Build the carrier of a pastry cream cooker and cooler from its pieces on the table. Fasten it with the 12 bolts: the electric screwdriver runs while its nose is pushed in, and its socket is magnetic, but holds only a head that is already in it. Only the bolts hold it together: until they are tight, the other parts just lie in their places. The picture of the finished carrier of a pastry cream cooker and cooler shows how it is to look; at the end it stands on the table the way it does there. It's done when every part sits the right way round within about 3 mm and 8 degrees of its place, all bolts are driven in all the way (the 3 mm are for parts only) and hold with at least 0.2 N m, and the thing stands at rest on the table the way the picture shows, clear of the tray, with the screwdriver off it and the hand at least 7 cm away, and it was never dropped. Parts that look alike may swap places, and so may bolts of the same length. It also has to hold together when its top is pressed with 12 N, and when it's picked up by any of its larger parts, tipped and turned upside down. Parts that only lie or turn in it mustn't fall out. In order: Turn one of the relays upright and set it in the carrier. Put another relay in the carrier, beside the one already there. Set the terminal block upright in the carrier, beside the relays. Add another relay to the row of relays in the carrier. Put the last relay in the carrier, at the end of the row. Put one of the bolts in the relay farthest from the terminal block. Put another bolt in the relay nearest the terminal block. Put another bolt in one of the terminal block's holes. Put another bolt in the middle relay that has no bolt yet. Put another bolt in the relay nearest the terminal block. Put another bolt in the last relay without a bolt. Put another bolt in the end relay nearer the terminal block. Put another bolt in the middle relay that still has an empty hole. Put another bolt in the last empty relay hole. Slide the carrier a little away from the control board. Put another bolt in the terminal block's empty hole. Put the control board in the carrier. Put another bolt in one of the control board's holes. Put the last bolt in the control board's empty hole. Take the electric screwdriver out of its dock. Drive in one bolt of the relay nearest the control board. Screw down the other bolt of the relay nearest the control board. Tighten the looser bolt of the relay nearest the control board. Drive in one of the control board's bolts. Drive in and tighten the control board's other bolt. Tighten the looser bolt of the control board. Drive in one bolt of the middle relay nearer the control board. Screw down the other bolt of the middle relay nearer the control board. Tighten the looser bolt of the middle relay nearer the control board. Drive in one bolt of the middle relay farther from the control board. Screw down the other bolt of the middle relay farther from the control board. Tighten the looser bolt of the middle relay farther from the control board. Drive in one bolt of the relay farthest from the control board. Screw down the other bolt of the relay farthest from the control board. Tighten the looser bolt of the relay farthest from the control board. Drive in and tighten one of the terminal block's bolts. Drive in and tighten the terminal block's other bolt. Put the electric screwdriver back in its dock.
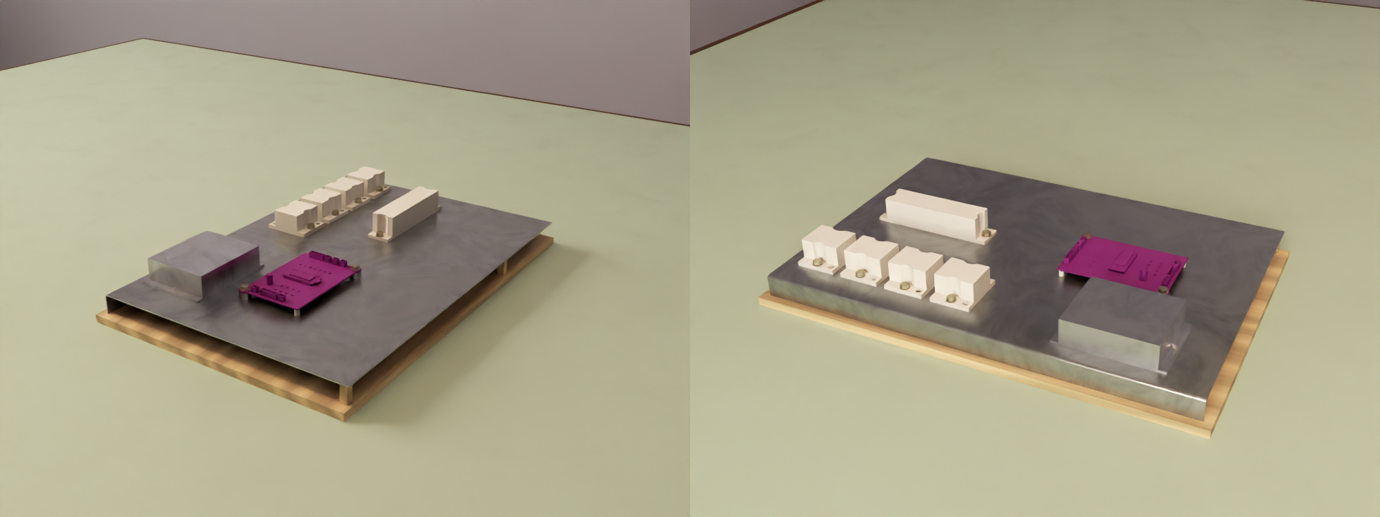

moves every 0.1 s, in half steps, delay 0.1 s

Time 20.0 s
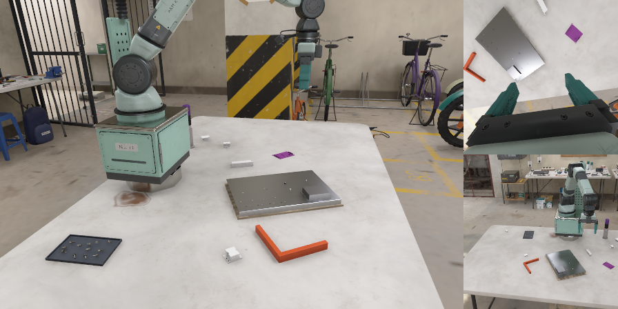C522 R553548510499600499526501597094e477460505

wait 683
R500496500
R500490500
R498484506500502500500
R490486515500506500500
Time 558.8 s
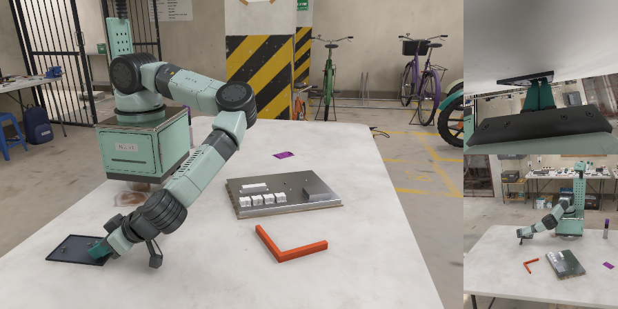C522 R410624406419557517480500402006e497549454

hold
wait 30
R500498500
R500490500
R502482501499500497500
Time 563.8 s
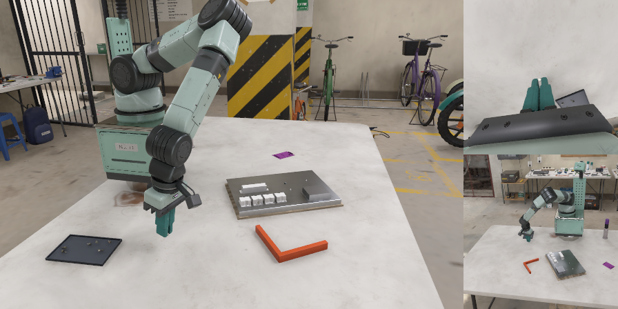C522 R454615412486599508447500415006e491499454

R584494527482524476500
R586494532483524478500
R590494540484528481500
R589496546483530483500
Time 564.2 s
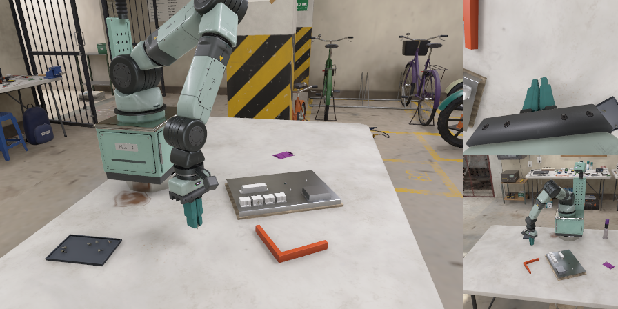C522 R472614418504600496433500426006e489488460

R587496558482530484500e526482575
R578496565484530487500
R571498567485532490500
R563500570485532490500
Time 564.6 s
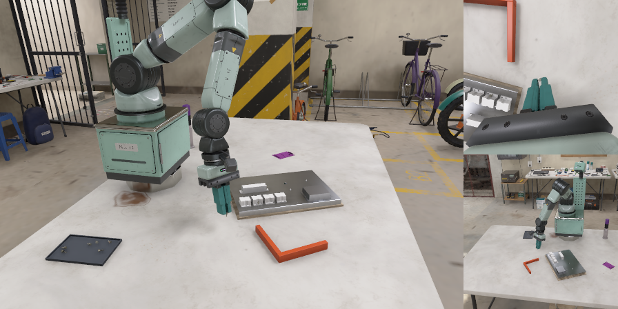C522 R490613431512597481418500443006e494484475

R547500572486530492500
R533500575487530495500
R520498575489528496500
R512498573491526496500
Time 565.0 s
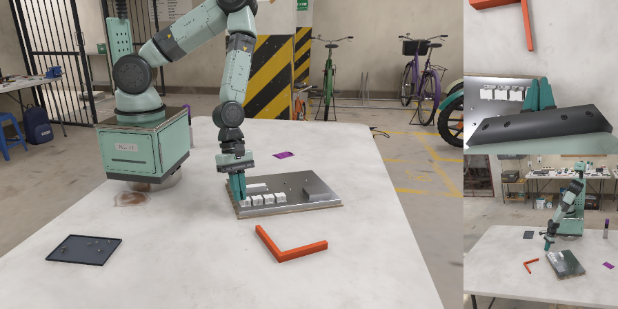C522 R499613447512594469407499463006e499485500

R506502567493524497500
R505510553494518498500
R504518538496514500500
R505524521497508501500
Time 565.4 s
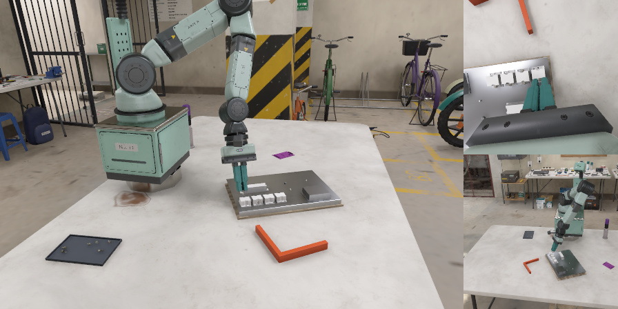C522 R500615461507592462402500480006e499489521

R503522508500504500500
R502516501
R501508498
hold
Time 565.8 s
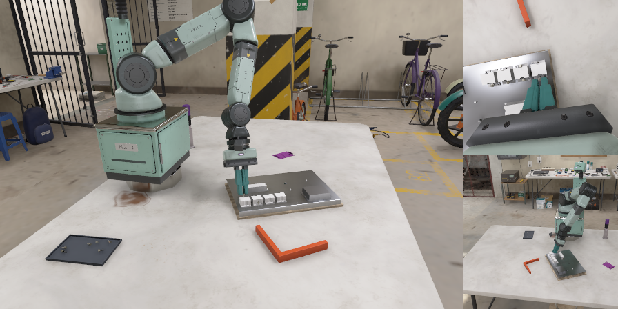C522 R501618462507592462402499482006e501492522

R500500500
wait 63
R499504497
R500506496
R500506496
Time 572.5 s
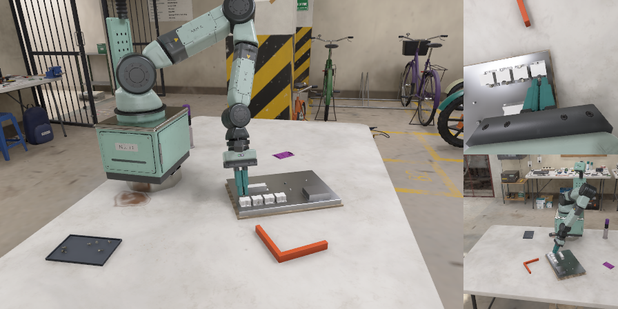C522 R501619461507592462402499481006e501493522

R501504496
hold
R500502500
R500502500498500499500
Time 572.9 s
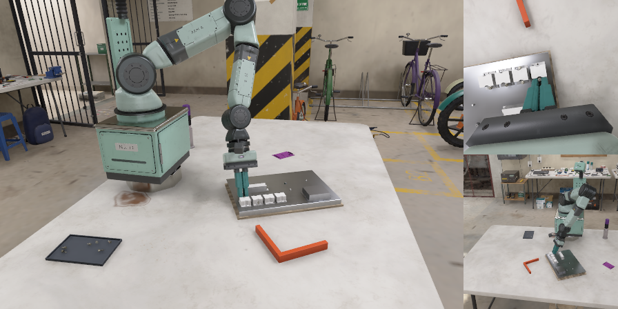C522 R501619461507592462402500481006e502494521

R500502500
R500504500
R500504500
R500504500
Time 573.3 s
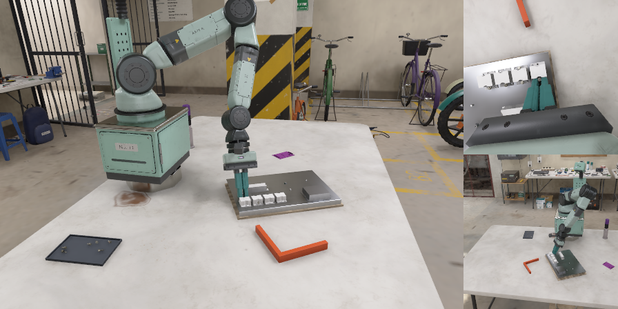C522 R501620461507592461402500481006e502495523

R500504500
hold
hold
hold
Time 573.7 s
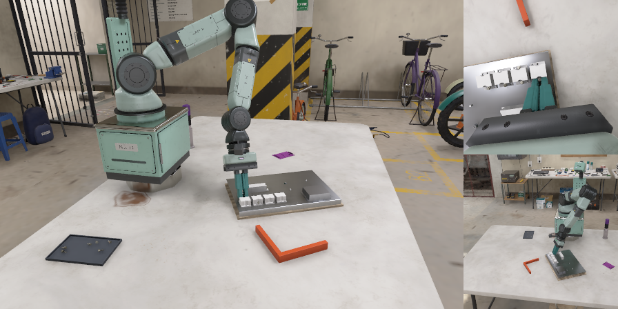C522 R501621461507592461402500481006e502496523

hold
Re501506509
hold
hold
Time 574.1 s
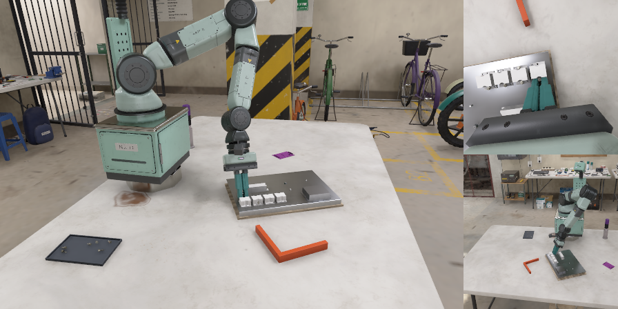C522 R501621461507592461402500481006e502496523

hold
hold
hold
hold
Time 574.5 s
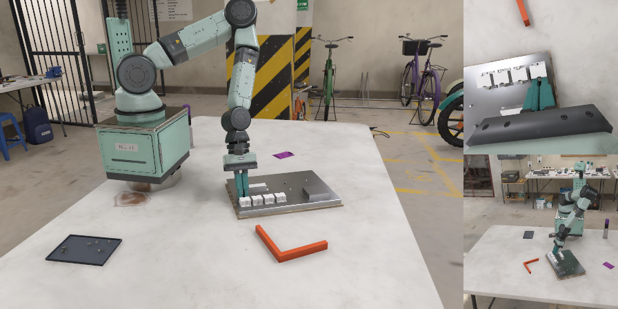C522 R501621461507592461402500481006e502496524

hold
hold
hold
hold
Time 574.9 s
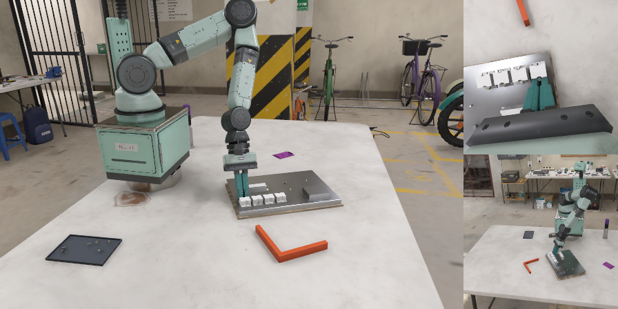C522 R501621461507592461402500481006e502496524

hold
hold
hold
hold
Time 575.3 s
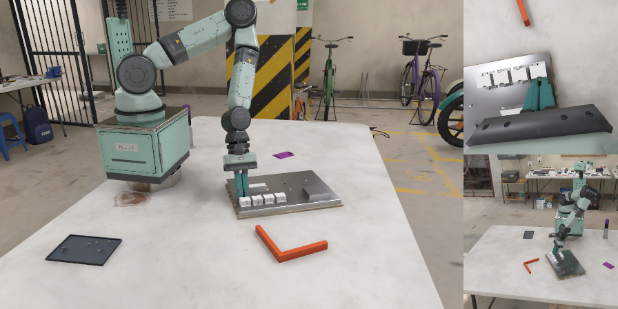C522 R501621461507592461402500481006e502496524

hold
hold
hold
hold
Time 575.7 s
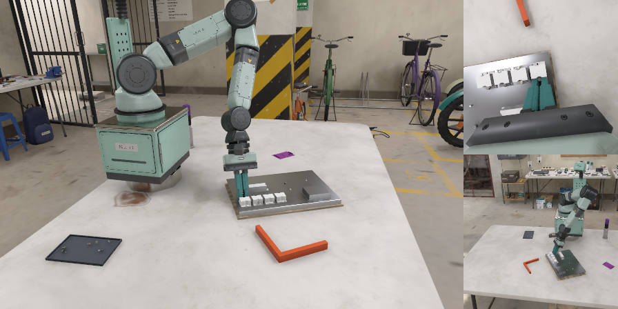C522 R501621461507592461402500481006e502496524

hold
hold
hold
hold
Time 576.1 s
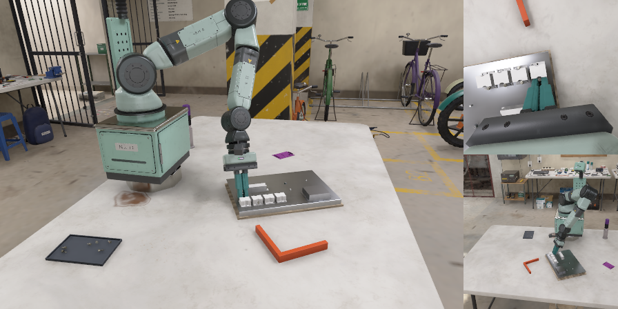C522 R501621461507592461402500481006e502496524

hold
hold
hold
hold
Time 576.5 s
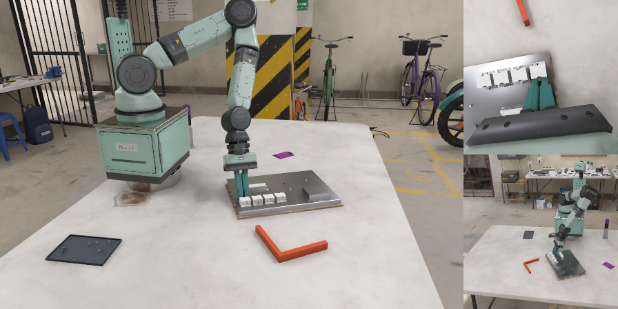C522 R501621461507592461402500481006e502496524

hold
hold
hold
hold
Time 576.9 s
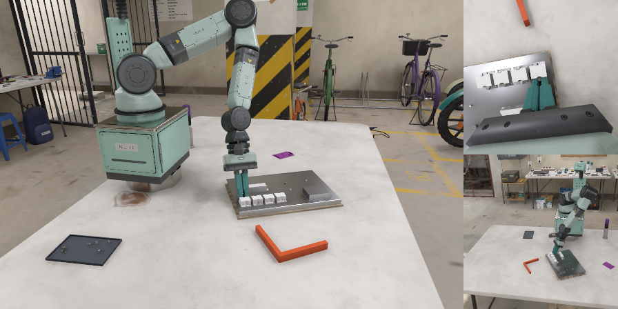C522 R501621461507592461402500481006e502496524

hold
hold
hold
hold
hold
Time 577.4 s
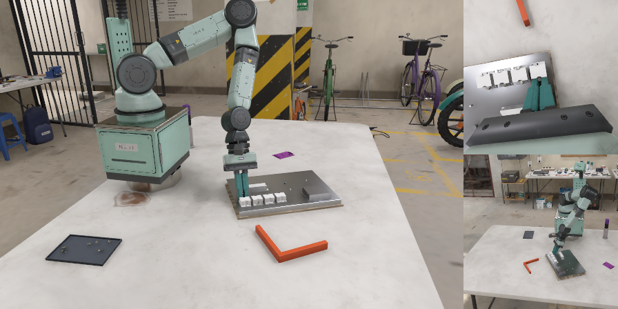C522 R501621461507592461402500481006e502496524

hold
hold
hold
hold
hold
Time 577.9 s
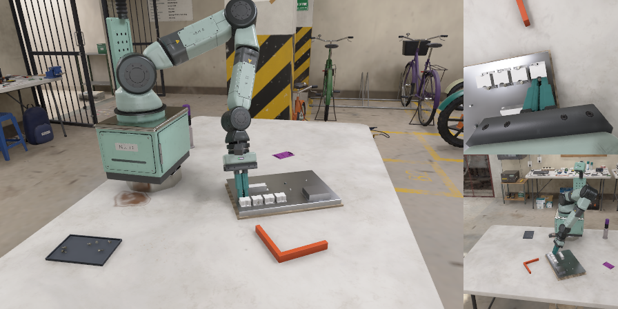C522 R501621461507592461402500481006e502496524

hold
hold
hold
hold
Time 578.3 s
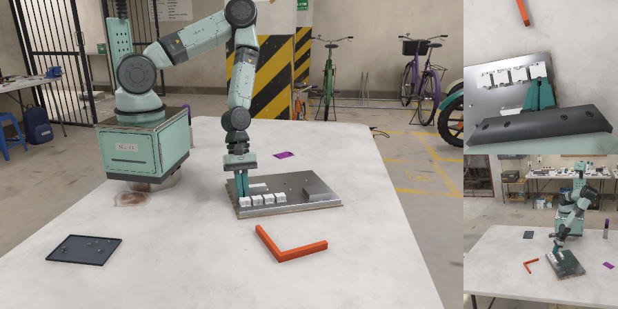C522 R501621461507592461402500481006e502496524

hold
hold
hold
hold
